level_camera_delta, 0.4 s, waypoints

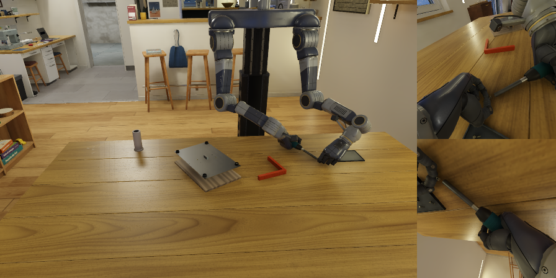R 440 636 1284, 79 2 61, -6 100 4, 0, tips 35 64 103, 20 38 68, 5 36 68, -9 32 65, -22 30 63. L 503 682 1124, -28 92 29, 73 1 69, 0, tips 19 -39 106, 20 -51 108, 7 -44 64, -11 -42 57, -22 -42 52. Base. Camera 677, -1 44 90, 100 2 0

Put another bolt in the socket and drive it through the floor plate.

R508499494500500501500t499501499i501507489m500507489r498509484l499510485 L500502500500500500500t502482489i503516488m500500500r500499500l500500500 B500500500
